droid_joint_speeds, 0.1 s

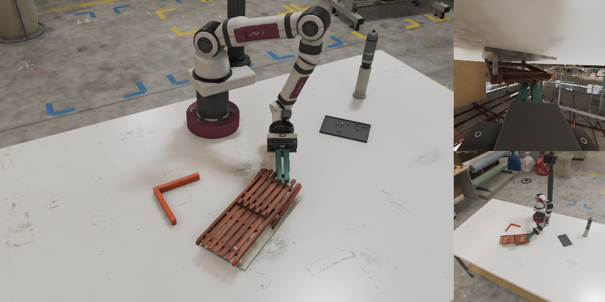R joints -39 65 134 -146 103 -12, 378 22 60, 85 -48 -22, 50 86 4, 6. Camera 1057 -483 827, -69 35 -63, 45 89 0

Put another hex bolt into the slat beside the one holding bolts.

[0.02, -0.08, 0.05, 0.02, -0.13, 0.02, 0.74]
